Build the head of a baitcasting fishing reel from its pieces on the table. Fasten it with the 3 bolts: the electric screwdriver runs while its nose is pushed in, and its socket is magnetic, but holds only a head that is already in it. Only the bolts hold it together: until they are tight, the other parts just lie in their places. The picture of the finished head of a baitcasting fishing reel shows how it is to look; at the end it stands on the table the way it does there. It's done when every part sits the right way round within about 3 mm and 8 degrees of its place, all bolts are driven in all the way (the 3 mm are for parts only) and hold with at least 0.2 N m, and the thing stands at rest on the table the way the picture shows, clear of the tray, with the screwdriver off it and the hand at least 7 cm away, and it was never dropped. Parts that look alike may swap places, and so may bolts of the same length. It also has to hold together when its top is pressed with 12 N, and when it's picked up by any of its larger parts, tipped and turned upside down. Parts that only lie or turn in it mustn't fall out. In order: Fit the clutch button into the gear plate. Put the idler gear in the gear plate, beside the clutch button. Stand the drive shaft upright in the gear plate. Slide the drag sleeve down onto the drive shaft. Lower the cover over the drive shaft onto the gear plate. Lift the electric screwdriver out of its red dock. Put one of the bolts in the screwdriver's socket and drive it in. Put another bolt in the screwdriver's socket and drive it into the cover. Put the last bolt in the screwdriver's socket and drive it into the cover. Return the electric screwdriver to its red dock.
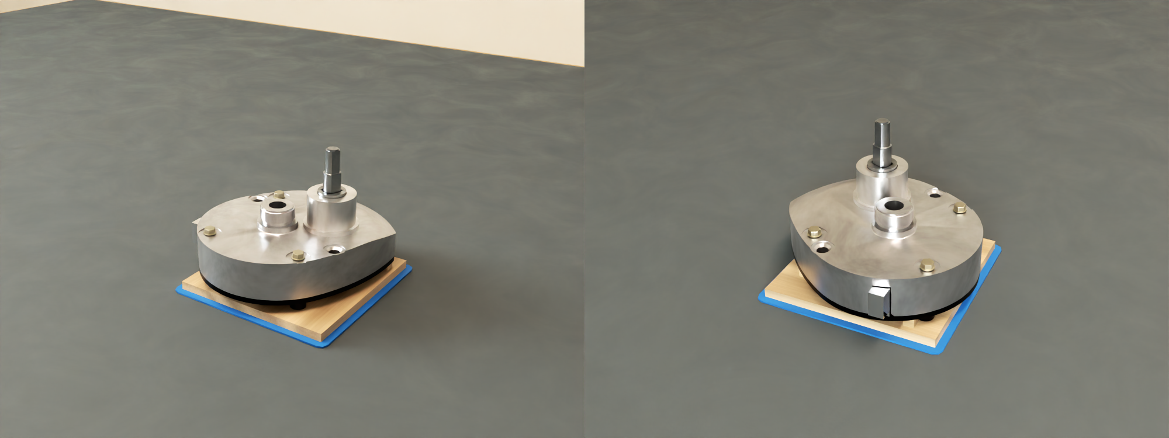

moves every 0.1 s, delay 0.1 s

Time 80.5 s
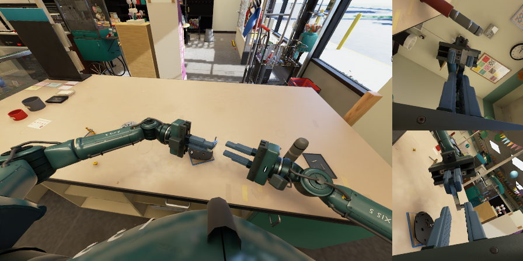C544 R521582318415505552512405530022e623578238 L511580316592500462512405530007e398573296

hold
hold
hold
hold
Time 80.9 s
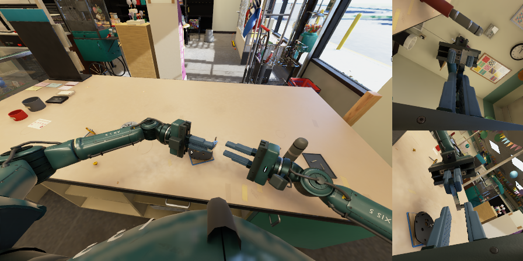C543 R524581321415505552513405530022e626576241 L514579319592500462512405530007e401571300

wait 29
R499500500
R498500501
R495500502500500499500
R491501504499500499500
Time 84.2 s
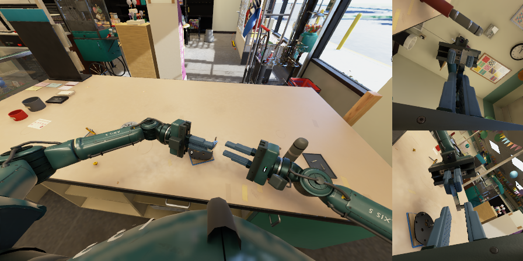C543 R524581322415505552513405530022e626576242 L514579319592500462512405530007e401571300

R489501505499500499500
R488501506
R489501507
R490501506
